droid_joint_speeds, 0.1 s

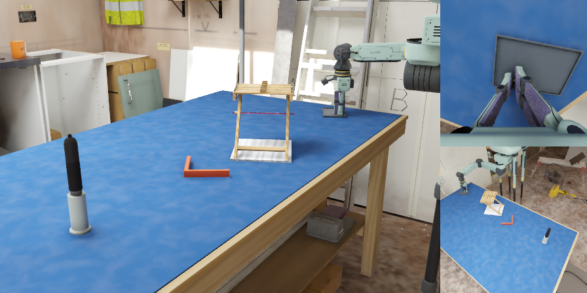R joints 89 94 -94 96 -87 86 -28, 628 -350 20, 0 0 -100, 58 -82 0, 6. Torso joints 609. Base. Camera -122 1554 529, 56 -77 -32, -81 -58 -1

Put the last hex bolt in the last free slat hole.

[0.00, 0.04, 0.04, 0.02, 0.04, 0.04, 0.02, 1.00, 0.000, 0.000, 0.000, 0.00]
